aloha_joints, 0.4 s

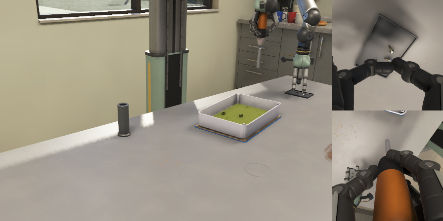R joints 104 -4 -107 99 -70 13 -17, 405 93 319, -4 0 -100, -86 -50 3, 30, tips 0 -21 144, 23 8 147, 0 27 146, -23 7 147. L joints 62 59 -104 91 -52 -15 63, 430 384 52, 0 0 -100, -56 83 1, 0, tips 0 14 135, 23 -88 140, 0 0 126, -23 -85 142. Torso joints 886. Base. Camera 1288 -1117 514, -73 58 -35, 62 78 1
[1.082, 1.024, -1.809, 1.580, -0.912, -0.256, 1.100, 0.00, 0.000, 0.014, 0.135, 0.023, -0.088, 0.140, 0.000, 0.000, 0.126, -0.023, -0.085, 0.142, 1.815, -0.068, -1.860, 1.734, -1.221, 0.221, -0.295, 0.24, 0.000, -0.021, 0.144, 0.023, 0.008, 0.147, 0.000, 0.027, 0.146, -0.023, 0.007, 0.147, 0.886, 0.000, 0.000, 0.000]

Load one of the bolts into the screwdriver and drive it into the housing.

[1.001, 1.016, -1.731, 1.541, -0.910, -0.276, 1.457, 0.00, 0.000, 0.013, 0.129, 0.023, -0.099, 0.132, 0.000, -0.009, 0.128, -0.023, -0.099, 0.133, 1.817, -0.067, -1.858, 1.735, -1.223, 0.223, -0.294, 0.12, 0.000, 0.006, 0.131, 0.023, -0.004, 0.142, 0.000, 0.009, 0.140, -0.023, -0.003, 0.143, 0.886, 0.000, 0.000, 0.000]
